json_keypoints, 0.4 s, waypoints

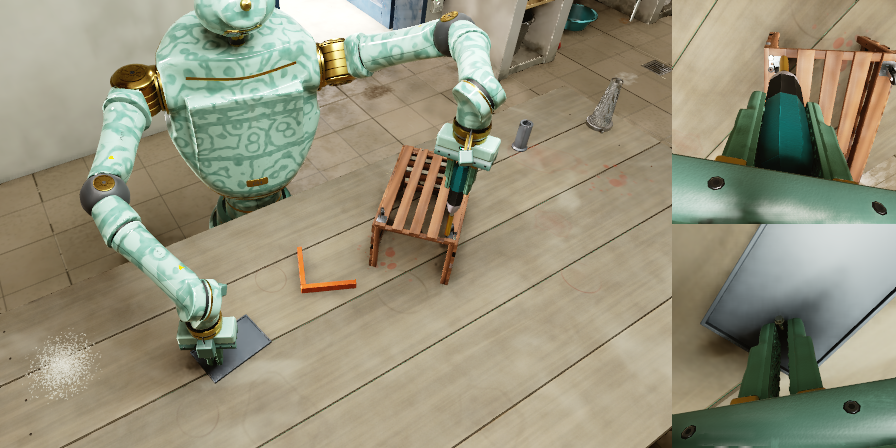R 638 -188 15, 0 -1 -100, 25 97 -1, 8. L 566 358 310, 0 0 -100, -71 -70 0, 29. Base. Camera 1276 -119 1038, -66 21 -72, 29 96 1
{"right": {"points": [637.6, -187.2, 135.0, 634.1, -201.6, 15.1, 641.1, -174.1, 15.0]}, "left": {"points": [565.7, 358.6, 429.6, 548.2, 341.0, 309.6, 583.3, 375.5, 309.5]}, "base": [0.0, 0.0, 0.000]}

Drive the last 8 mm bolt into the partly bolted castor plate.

{"right": {"points": [637.2, -187.4, 134.4, 633.9, -202.2, 14.5, 641.4, -174.1, 14.3]}, "left": {"points": [565.4, 358.5, 427.2, 558.3, 351.1, 307.3, 572.6, 365.2, 307.2]}}
